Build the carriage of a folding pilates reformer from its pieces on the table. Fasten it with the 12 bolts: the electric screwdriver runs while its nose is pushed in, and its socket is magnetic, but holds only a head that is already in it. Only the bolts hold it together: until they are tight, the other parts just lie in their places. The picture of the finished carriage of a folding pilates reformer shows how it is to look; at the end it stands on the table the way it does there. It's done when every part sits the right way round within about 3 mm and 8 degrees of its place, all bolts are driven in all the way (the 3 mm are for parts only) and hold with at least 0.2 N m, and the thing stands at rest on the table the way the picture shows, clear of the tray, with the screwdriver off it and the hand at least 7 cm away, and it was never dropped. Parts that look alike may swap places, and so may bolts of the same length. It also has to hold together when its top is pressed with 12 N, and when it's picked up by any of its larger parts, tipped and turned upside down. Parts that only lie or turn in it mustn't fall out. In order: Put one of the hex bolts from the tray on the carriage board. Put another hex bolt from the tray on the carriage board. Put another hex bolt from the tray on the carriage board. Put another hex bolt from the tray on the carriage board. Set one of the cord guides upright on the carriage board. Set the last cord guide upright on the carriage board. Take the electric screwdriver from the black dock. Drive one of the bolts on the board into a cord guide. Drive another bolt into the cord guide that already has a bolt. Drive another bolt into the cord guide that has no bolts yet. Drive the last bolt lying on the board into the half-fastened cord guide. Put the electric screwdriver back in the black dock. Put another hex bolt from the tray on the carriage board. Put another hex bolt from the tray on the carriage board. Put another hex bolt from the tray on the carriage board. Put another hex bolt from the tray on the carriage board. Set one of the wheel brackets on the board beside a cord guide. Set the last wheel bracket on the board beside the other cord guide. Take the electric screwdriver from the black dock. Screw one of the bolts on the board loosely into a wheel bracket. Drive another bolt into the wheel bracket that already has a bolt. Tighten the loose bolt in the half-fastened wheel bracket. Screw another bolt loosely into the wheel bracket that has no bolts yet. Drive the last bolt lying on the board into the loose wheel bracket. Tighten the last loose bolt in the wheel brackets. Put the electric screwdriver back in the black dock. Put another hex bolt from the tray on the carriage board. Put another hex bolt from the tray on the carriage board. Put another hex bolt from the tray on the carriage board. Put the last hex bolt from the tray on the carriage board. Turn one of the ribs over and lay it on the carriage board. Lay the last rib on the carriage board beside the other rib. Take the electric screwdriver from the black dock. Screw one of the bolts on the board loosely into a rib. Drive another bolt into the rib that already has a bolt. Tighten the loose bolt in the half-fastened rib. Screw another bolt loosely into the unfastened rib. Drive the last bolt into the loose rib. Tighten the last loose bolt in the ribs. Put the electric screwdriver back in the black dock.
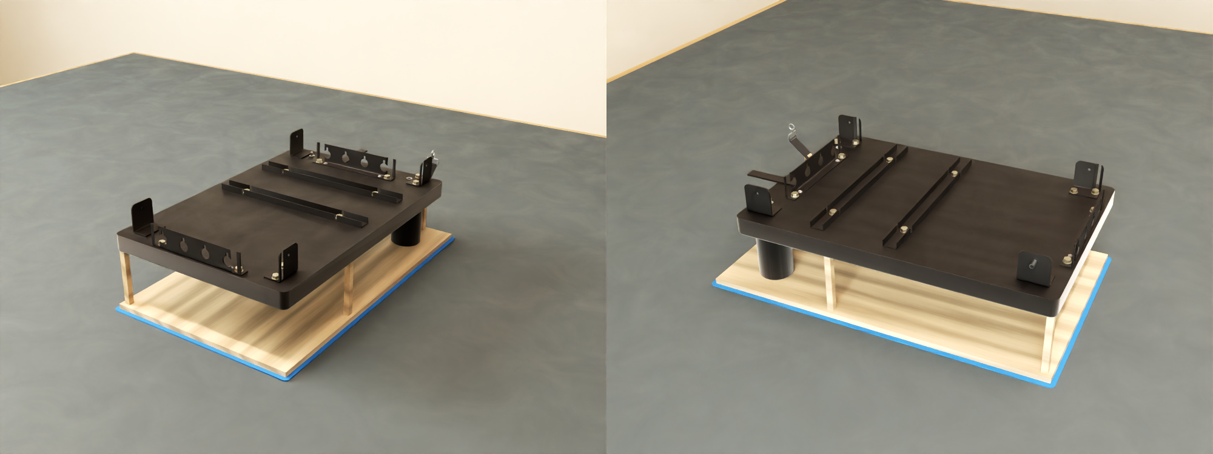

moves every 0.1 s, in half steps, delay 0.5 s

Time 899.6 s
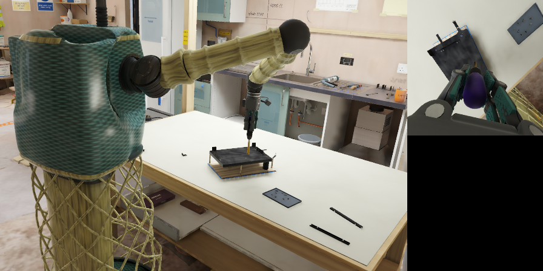C520 R560634668498600500463499407032e575519563

hold
hold
hold
hold
hold
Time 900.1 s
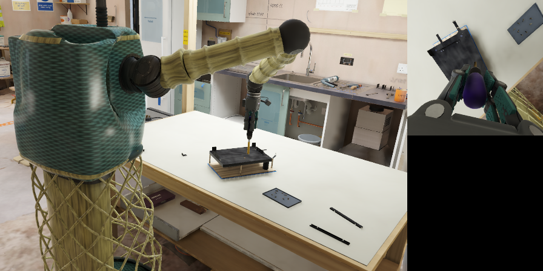C520 R560634668498600500463499407032e575519563

hold
hold
hold
hold
hold
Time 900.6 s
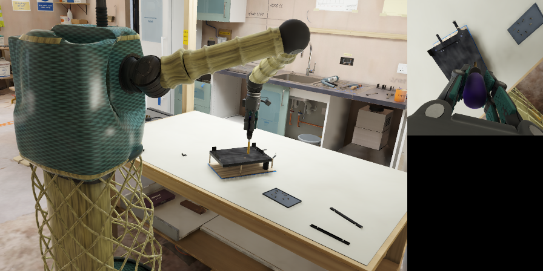C520 R560634668498600500463499407032e575519563

hold
hold
hold
hold
hold
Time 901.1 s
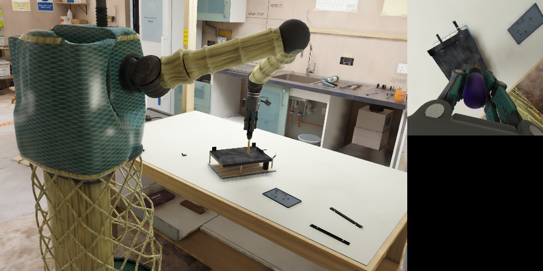C520 R560634668498600500463499407032e575519563

hold
hold
hold
hold
hold
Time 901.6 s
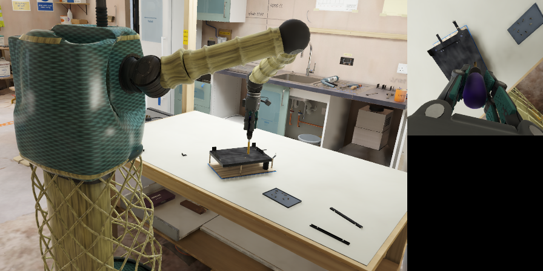C520 R560634668498600500463499407032e575519563

hold
hold
hold
hold
hold
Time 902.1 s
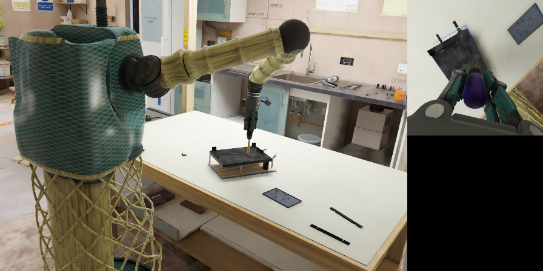C520 R560634668498600500463499407032e575519563

hold
hold
hold
hold
hold
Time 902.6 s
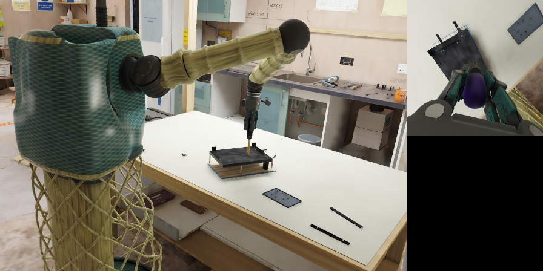C520 R560634668498600500463499407032e575519563

hold
hold
hold
hold
hold
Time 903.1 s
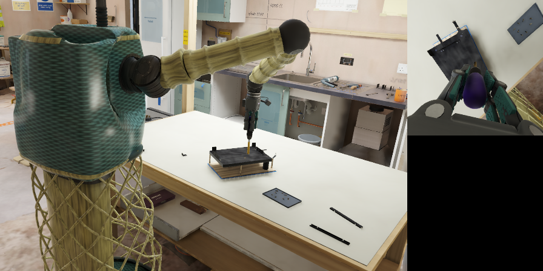C520 R560634668498600500463499407032e575519563

hold
hold
hold
hold
hold
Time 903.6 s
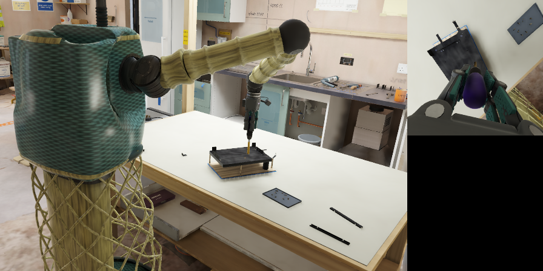C520 R560634668498600500463499407032e575519563

hold
hold
hold
hold
hold
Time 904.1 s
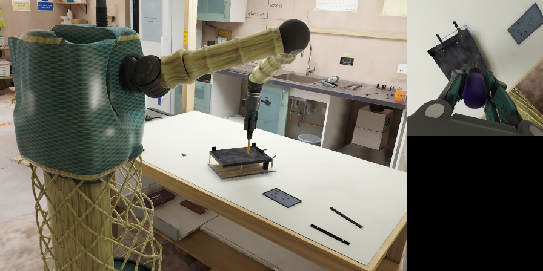C520 R560634668498600500463499407032e575519563

hold
hold
hold
hold
hold
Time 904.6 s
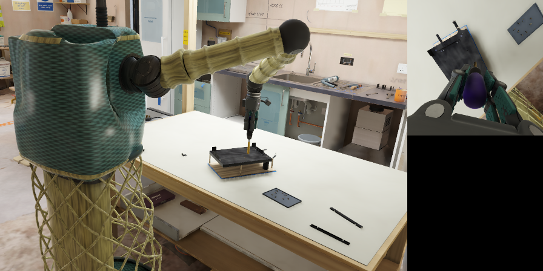C520 R560634668498600500463499407032e575519563

hold
hold
hold
hold
hold
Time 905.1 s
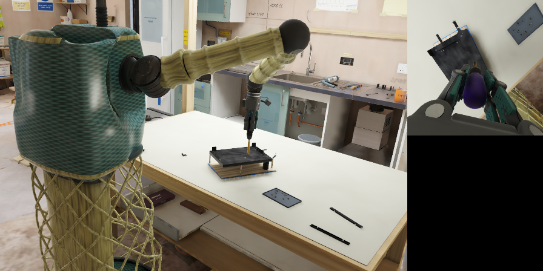C520 R560634668498600500463499407032e575519563

hold
hold
hold
hold
hold
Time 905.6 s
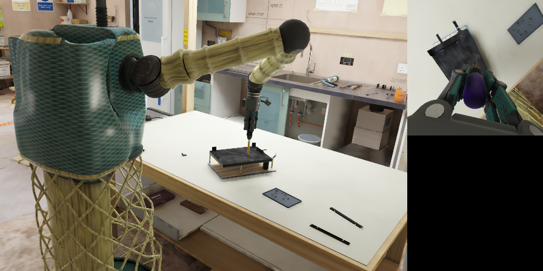C520 R560634668498600500463499407032e575519563

hold
hold
hold
hold
hold
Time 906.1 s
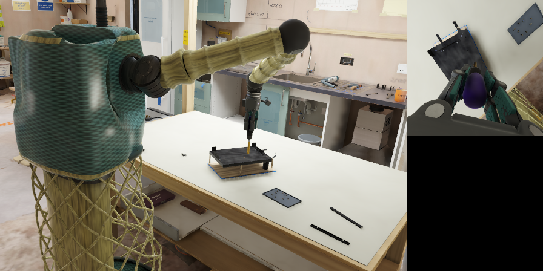C520 R560634668498600500463499407032e575519563

hold
hold
hold
hold
hold
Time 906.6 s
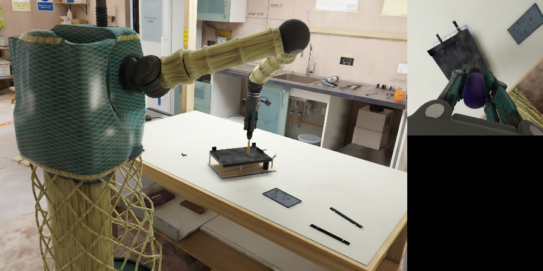C520 R560634668498600500463499407032e575519563

hold
hold
hold
hold
hold
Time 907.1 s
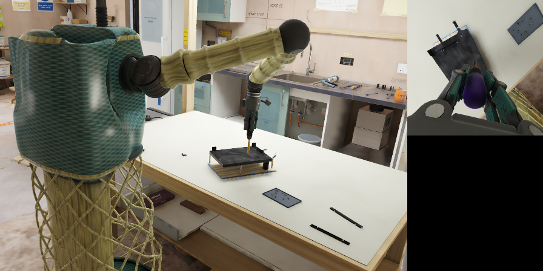C520 R560634668498600500463499407032e575519563

hold
hold
hold
hold
hold
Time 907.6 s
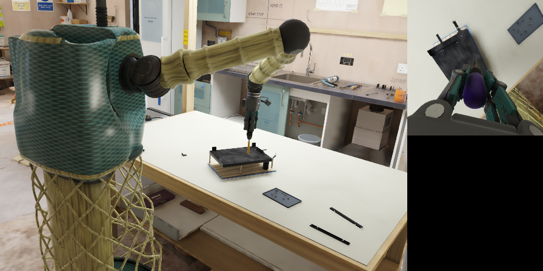C520 R560634668498600500463499407032e575519563

hold
hold
hold
hold
hold
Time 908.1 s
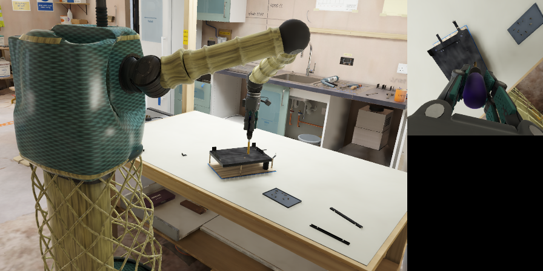C520 R560634668498600500463499407032e575519563

hold
hold
hold
hold
hold
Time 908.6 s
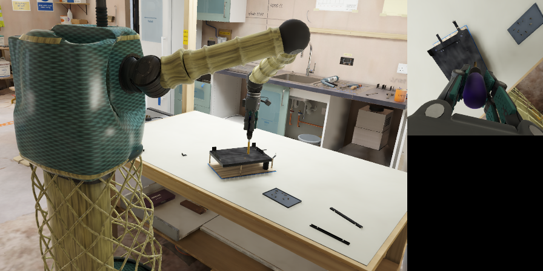C520 R560634668498600500463499407032e575519563

hold
hold
hold
hold
hold
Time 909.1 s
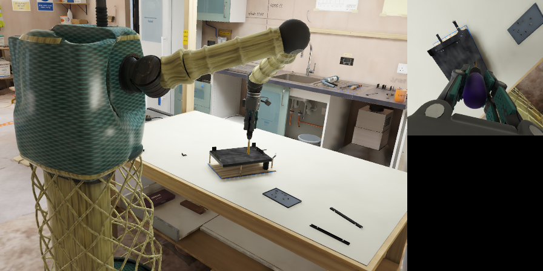C520 R560634668498600500463499407032e575519563

hold
hold
hold
hold
hold
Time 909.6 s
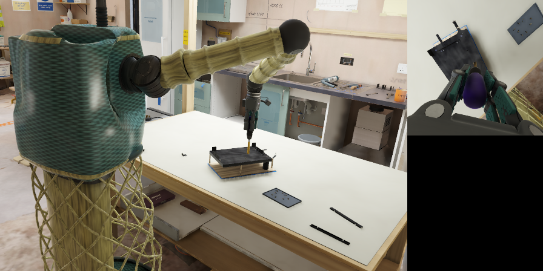C520 R560634668498600500463499407032e575519563

hold
hold
hold
hold
hold
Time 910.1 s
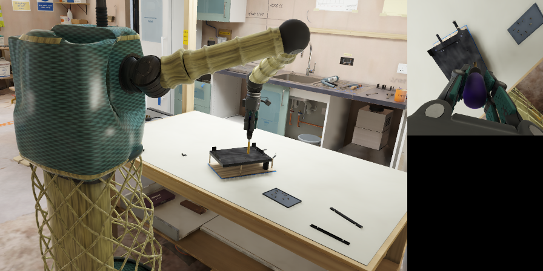C520 R560634668498600500463499407032e575519563

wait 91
R502498502500500502500
R508500504498500508500
R520502506496500514500
R530504508496500520500
R534506510496500524500
R532510508496500522500
R524508508496500516500
R512506506498500508500
R504502504500500502500
hold
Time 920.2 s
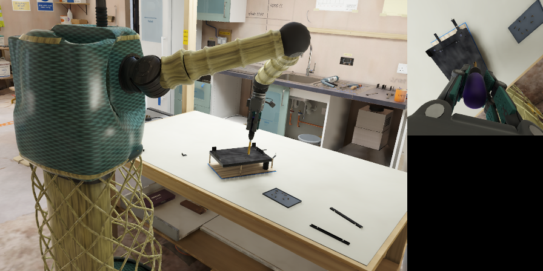C520 R565635669485599497464492407032e576524564

R498496500500500500500
hold
hold
hold
hold
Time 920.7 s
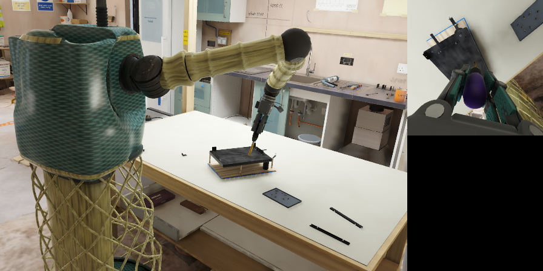C520 R570638670475597495465486408032e577526567

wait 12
R496500502
R490502504498500500500
R484504508
R482508510496498500500
R486508506
R492506504
R498502500
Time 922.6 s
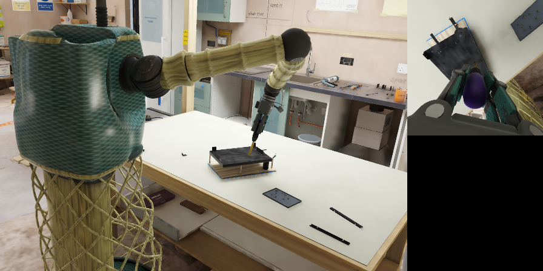C520 R570638670474597495465486408032e577526568

hold
hold
hold
hold
hold
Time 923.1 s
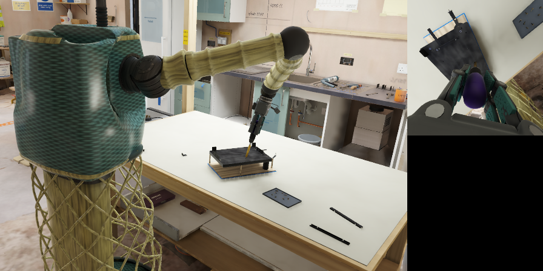C520 R567641672474596492466484408032e577525572

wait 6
R496498500
R496500502
R496502502
R498502500
R498502500
R498500500500504500500
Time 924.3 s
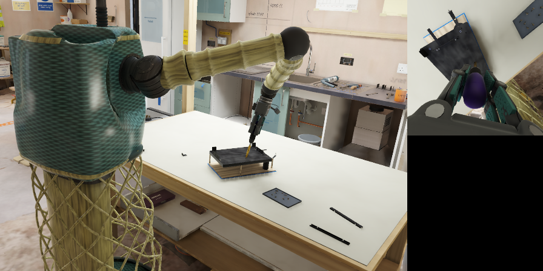C520 R567641672474596493466484408032e578525572

R498500500498510500500
R502502502496516502500
R512504506490522508500
R520508510486526516500
R524512512484526518500
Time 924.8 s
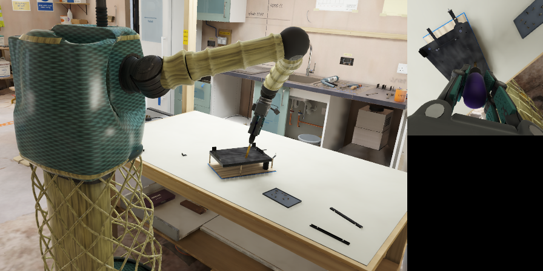C520 R567641672475596493465484408032e578525573

R524514510482526516500
R522512508482526512500
R516510506486520508500
R508506504500496504500
R500502500512474502500
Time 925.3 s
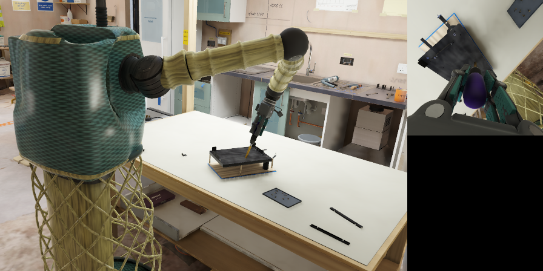C520 R571643674463592489449470419032e578527578

R498500498518468502500
R500500498518466504500
R500500500516466504500
R500500502516466504500
R498500500518466504500
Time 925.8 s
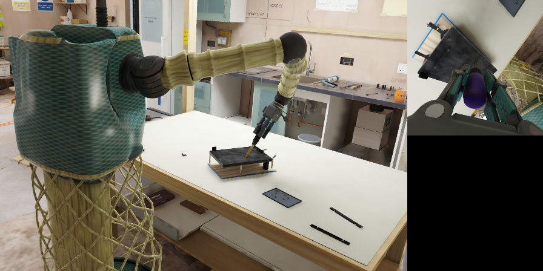C520 R575645675453587485450460424032e579531584

R498500500518466504500
R498500498518466504500
R500500500516468504500
R500500500516468504500
R498498500512476502500
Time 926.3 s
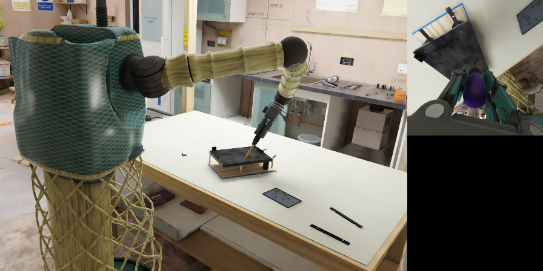C520 R575645675452586484479471406032e580535582

R496498500500500498500
R496498500490520494500
R496500500486530492500
R496498498484532492500
R494498498484532490500
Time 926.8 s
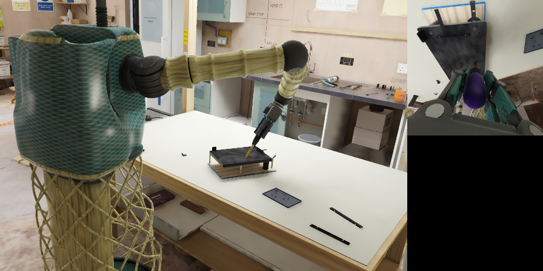C520 R575645675452586483508486401032e581538581

R490494498486532488500
R484492494490530482500
R478490492494528480500
R476490490496526480500
R478490492500518482500
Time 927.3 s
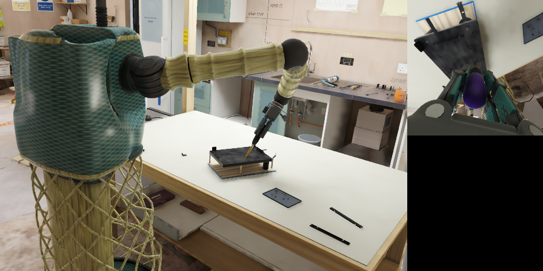C520 R574645675453587485482474405032e580535581

R478492492506500484500
R478492492510488486500
R478494492510482488500
R480496494510480488500
R488496496
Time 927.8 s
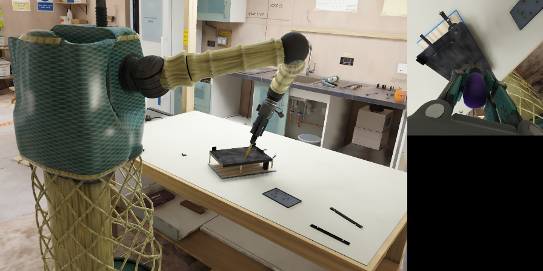C520 R569642673467594490455475414032e579529574

hold
hold
hold
Re514572466
hold
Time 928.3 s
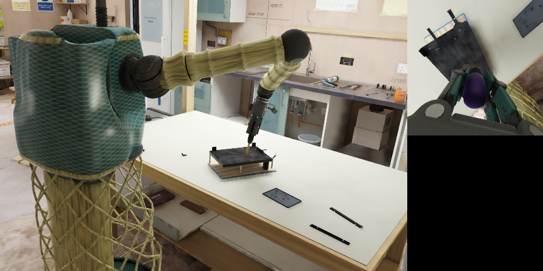C520 R564641671479598495464487407032e578527569

R502500498
hold
R496498502
hold
R496496500
